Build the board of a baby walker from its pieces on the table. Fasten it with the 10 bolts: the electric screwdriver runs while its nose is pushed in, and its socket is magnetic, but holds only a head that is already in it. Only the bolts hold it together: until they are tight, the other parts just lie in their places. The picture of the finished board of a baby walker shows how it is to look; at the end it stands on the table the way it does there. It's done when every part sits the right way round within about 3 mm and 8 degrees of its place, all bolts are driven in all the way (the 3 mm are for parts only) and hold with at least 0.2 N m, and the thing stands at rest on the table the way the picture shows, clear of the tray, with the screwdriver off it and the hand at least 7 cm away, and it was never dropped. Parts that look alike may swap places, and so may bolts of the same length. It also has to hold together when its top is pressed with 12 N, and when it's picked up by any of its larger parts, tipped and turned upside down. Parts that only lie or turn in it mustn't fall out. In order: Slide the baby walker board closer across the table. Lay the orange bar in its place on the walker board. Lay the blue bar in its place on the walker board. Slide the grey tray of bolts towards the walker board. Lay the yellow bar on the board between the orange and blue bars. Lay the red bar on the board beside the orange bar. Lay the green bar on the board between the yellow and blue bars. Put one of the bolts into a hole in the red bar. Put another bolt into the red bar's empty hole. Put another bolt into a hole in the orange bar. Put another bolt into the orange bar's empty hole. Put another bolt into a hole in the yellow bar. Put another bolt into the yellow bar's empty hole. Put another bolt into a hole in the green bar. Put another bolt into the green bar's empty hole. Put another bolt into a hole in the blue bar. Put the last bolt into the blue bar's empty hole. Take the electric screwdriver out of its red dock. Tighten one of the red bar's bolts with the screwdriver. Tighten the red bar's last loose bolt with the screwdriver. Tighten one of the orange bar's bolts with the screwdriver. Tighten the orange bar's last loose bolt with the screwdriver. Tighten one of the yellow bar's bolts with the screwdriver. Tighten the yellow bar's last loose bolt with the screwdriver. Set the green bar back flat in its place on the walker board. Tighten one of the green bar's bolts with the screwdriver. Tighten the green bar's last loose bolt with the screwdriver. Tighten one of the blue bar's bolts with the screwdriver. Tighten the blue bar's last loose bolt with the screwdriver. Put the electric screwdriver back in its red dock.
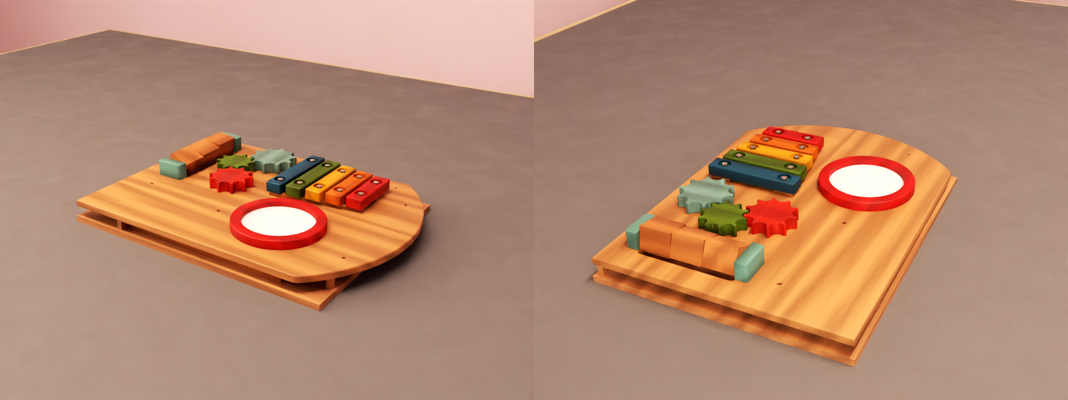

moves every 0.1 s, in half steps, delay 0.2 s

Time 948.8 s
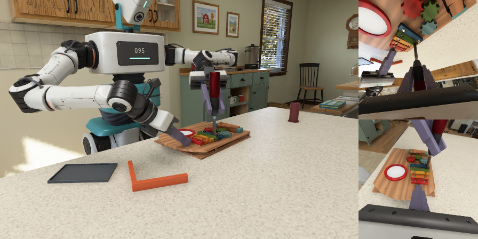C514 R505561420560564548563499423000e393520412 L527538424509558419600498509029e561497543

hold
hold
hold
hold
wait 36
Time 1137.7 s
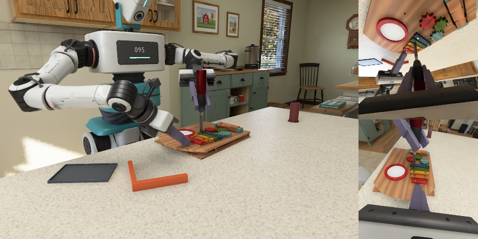C514 R504561420559564548564499423000e393519412 L518537434508558419600499509029e561500546

hold
L501508498
hold
L501506498
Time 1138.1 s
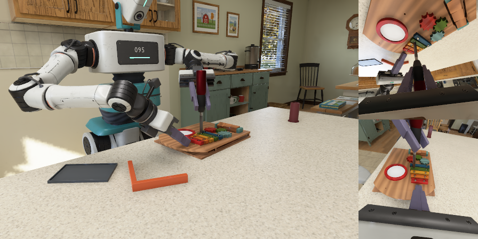C514 R504561420559564548564499423000e393519412 L518537434508558419600499509029e561500546

hold
hold
L501508498
hold
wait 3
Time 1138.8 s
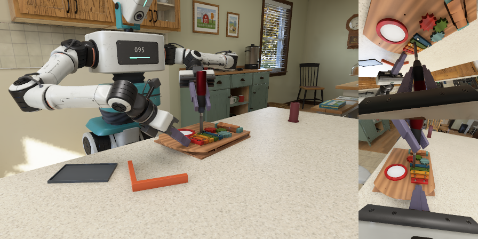C514 R504561420559564548564499423000e393519412 L518537434508559419600499509029e561500546

L501508498
hold
hold
L500508500
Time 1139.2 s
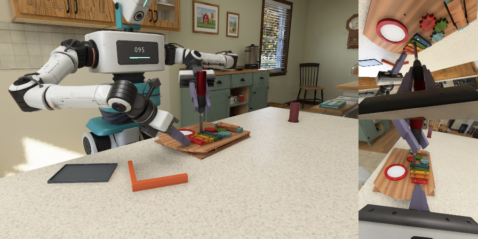C514 R504561420559564548564499423000e393519412 L518537434508559419600499509029e561500546

L500510500
hold
hold
hold
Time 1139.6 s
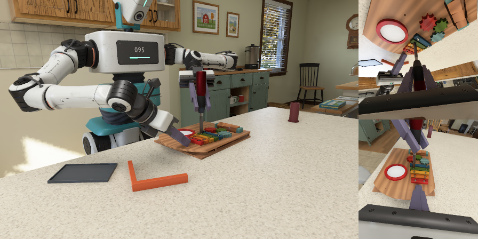C514 R504561420559564548564499423000e393519412 L518538434508558419600499509029e561500546

L498510499
hold
hold
hold
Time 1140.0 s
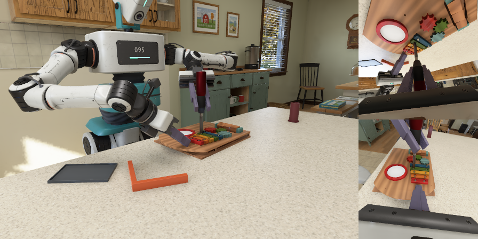C514 R504561420559564548564499423000e393519412 L518538434509558419600498509029e561501546

hold
hold
hold
hold
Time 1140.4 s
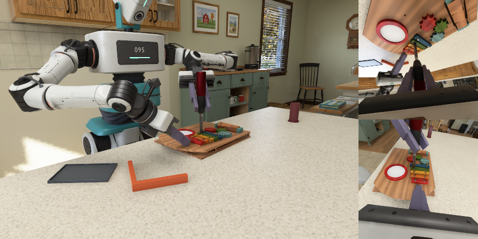C514 R504561420559564548564499423000e393519412 L518538434508558419600498509029e561501546

hold
L500510500
hold
L498510499
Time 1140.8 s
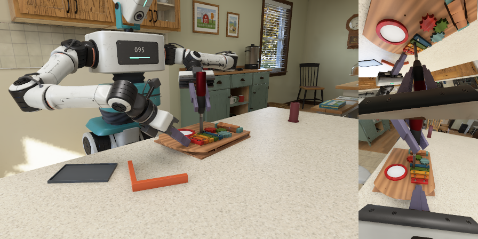C514 R504561420559564548564499423000e393519412 L518538434508558419600498509029e561501546

hold
hold
L501510498
hold
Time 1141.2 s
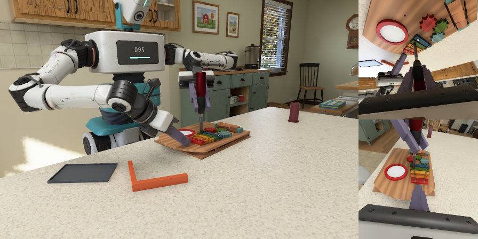C514 R504561420559564548564499423000e393519412 L518538434508558419600498509029e561501546

hold
L500510500
hold
L501510498
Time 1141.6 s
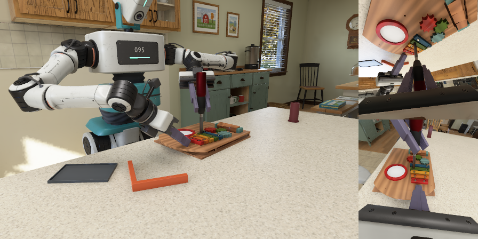C514 R504561420559564548564499423000e393519412 L518538434508558419600499509029e561501546

hold
hold
hold
hold
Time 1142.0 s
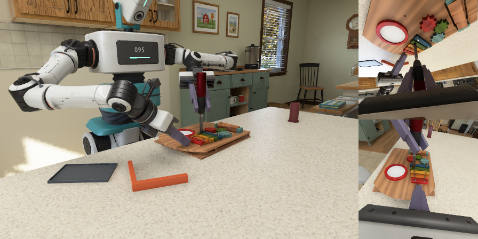C514 R504561420559564548564499423000e393519412 L518539434508559419600499509029e561501546

hold
hold
hold
hold
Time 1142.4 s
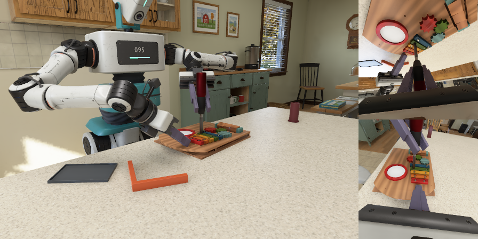C514 R504561420559564548564499423000e393519412 L518539434508559419600499509029e561501546

hold
L501510498
hold
hold
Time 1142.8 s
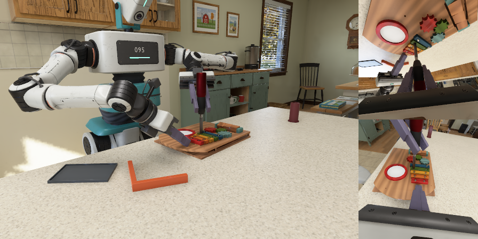C514 R504561420559564548564499423000e393519412 L518539434508559419600499510029e561501546

L498510499
hold
hold
hold
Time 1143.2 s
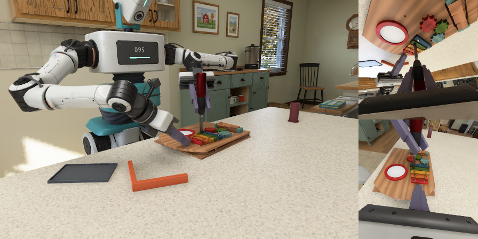C514 R504561420559564548564499423000e393519412 L518539434508559419600499509029e561501546

hold
L501512498
hold
L500510500
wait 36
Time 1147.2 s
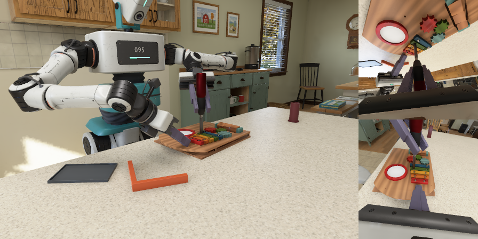C514 R504561420559564548564499423000e393519412 L518539434508558419600499509029e561501546

hold
hold
hold
hold
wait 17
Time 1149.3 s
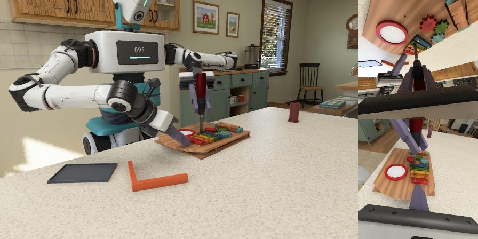C514 R504561420559564548564499423000e393519412 L518539434508558419600499509029e561501546

L501508498
L500500500
L500488500
L501478498
L508464497
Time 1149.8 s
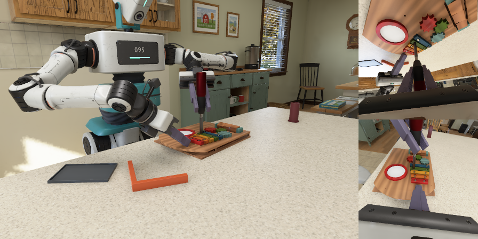C514 R504561420559564548564499423000e393519412 L518538434508559419600499509029e561501546

L529474485
L549492474
L555498471
L548498476
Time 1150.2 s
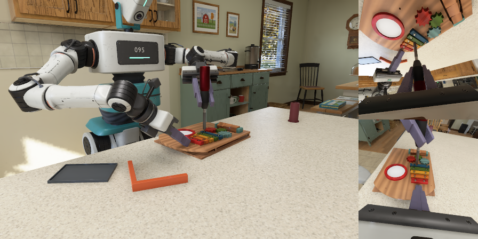C514 R504561420559564548564499423000e393519412 L525534430508559419600499509029e562497547

L533498484
L519498490
L508500497
L503500500
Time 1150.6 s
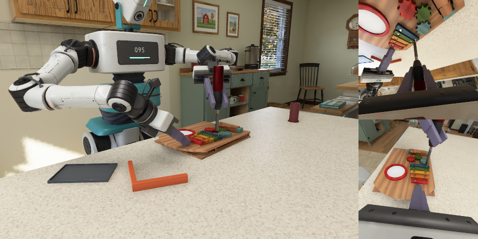C514 R504561420559564548564499423000e393519412 L531533427508559419600499509029e562497547

hold
hold
hold
hold
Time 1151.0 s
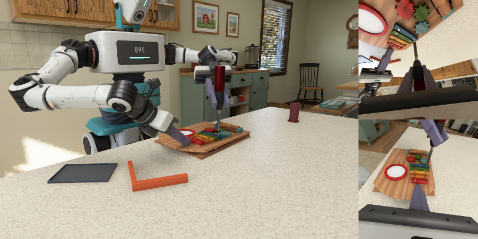C514 R504561420559564548564499423000e393519412 L532533427508558419600499509029e562497548

hold
hold
hold
hold
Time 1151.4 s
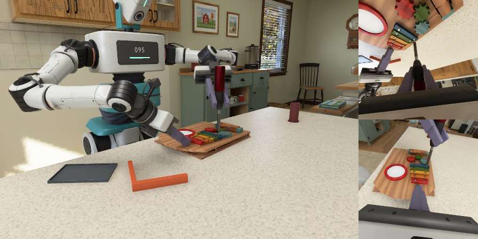C514 R504561420559564548564499423000e393519412 L532534427508558419600499509029e562497548

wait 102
L500502500
L500508503
L500512503
L502510501
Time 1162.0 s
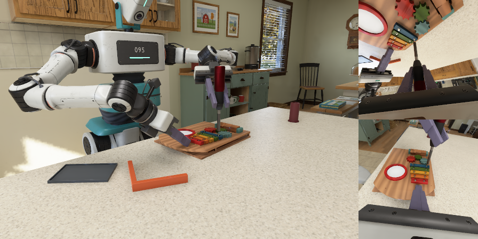C514 R504561420559564548564499423000e393519412 L532534427508559419600499509029e562497548

L501506498
hold
L500502500
L502502501
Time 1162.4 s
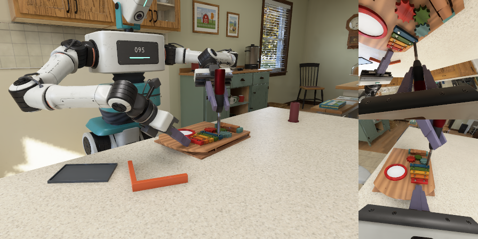C514 R504561420559564548564499423000e393519412 L532536427508558419600499509029e562498548

L502502501
L498504499
L498506499
L500508500
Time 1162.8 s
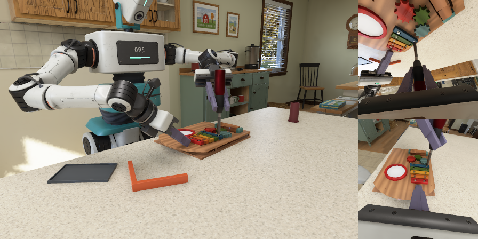C514 R504561420559564548564499423000e393519412 L532536427508558419600499509029e562498548

L500510500
hold
hold
L500510500
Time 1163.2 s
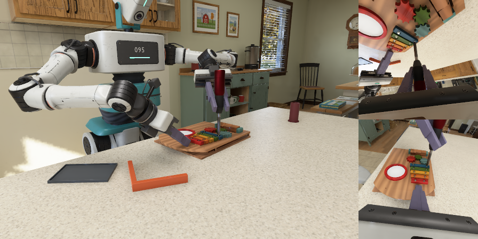C514 R504561420559564548564499423000e393519412 L532537427508558419600499509029e562499548

hold
hold
L500510500
L502510501
hold
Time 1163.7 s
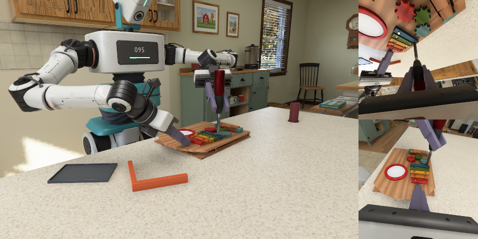C514 R504561420559564548564499423000e393519412 L531537427508558419600499509029e562499548

L503510497
L501512498
hold
L501512498
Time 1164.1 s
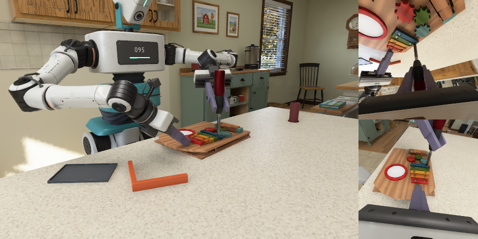C514 R504561420559564548564499423000e393519412 L532537427508558419600499509029e562499548

hold
L498512499
hold
L497512500
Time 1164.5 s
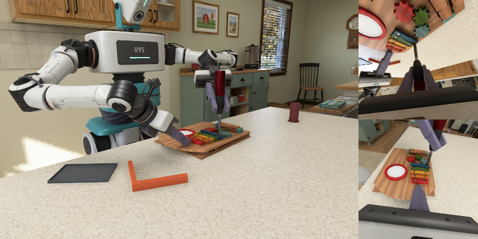C514 R504561420559564548564499423000e393519412 L532537427509558419600498509029e562499548

hold
L499514502
hold
hold
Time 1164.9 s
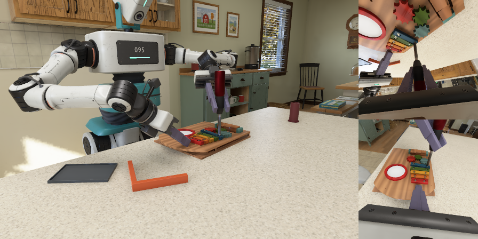C514 R504561420559564548564499423000e393519412 L532537427509558419600498509029e562499548

hold
hold
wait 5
L497508500
L498504499
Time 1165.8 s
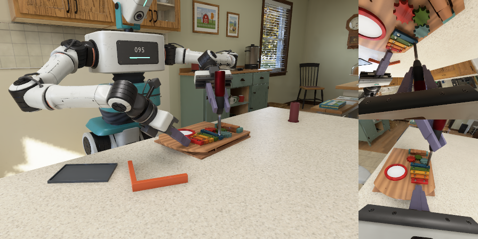C514 R504561420559564548564499423000e393519412 L532537427509558419600498509029e562499548

L500500500
L500496500
L499496502
L497496500
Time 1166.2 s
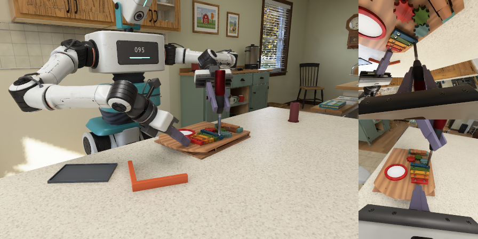C514 R504561420559564548564499423000e393519412 L532536427508558419600499509029e562498548

L497500500
L497502500
L500506500
L500508500
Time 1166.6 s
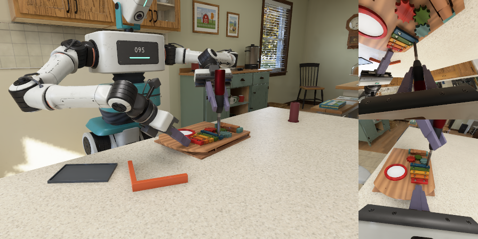C514 R504561420559564548564499423000e393519412 L532536427508558419600499509029e562498548

L500510500
L500512500
hold
L500512500
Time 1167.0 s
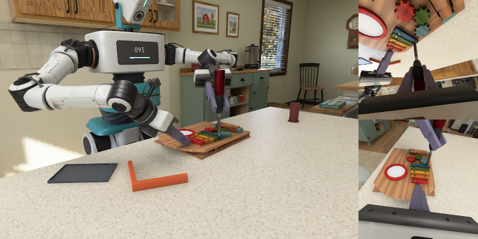C514 R504561420559564548564499423000e393519412 L532537427508558419600499509029e562499548

hold
hold
hold
hold
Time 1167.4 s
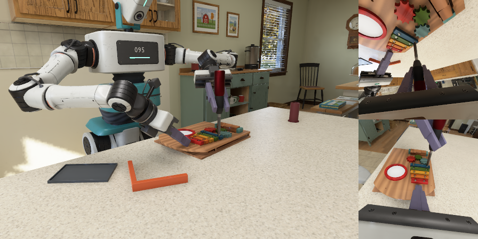C514 R504561420559564548564499423000e393519412 L532537427508558419600498509029e562499548

L502512501
hold
L499512502
hold
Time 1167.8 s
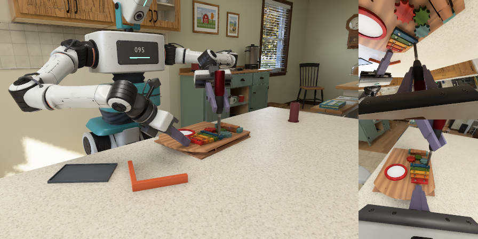C514 R504561420559564548564499423000e393519412 L532537427508558419600498509029e562499548

hold
hold
L499514502
hold
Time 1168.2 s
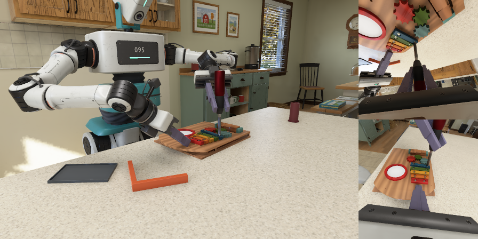C514 R504561420559564548564499423000e393519412 L532537427509557419600498509029e562499548

hold
hold
hold
hold
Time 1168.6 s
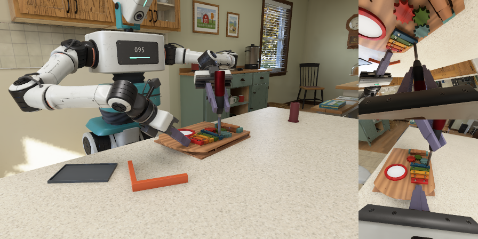C514 R504561420559564548564499423000e393519412 L532537427509557419600498509029e562499548

hold
hold
hold
L499510502
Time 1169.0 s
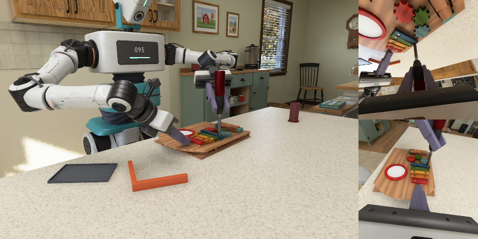C514 R504561420559564548564499423000e393519412 L532537427509557419600498509029e562499548

L499504502
L499500502
L500498500
L500496500
